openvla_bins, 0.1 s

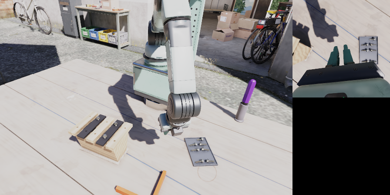R 85 122 701, -7 46 89, 98 -15 16, 18. Camera 596, 2 -85 -53

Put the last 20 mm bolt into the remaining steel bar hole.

139 130 132 137 106 118 48
